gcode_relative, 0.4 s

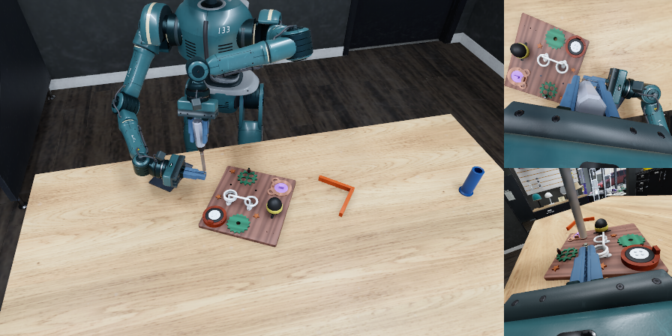R 519 50 97, 0 100 -10, 100 0 0, 2. L 529 59 272, 34 1 -94, 0 -100 -1, 28. Base. Camera 1374 360 1044, -69 -11 -72, -15 99 -1

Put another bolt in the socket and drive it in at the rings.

T1 G91 G1 X0.0 Y0.0 Z0.0 A0.0 B0.0 C0.0 S0.0
T2 G91 G1 X-0.1 Y-1.3 Z-14.9 A0.0 B0.0 C0.0 S0.3
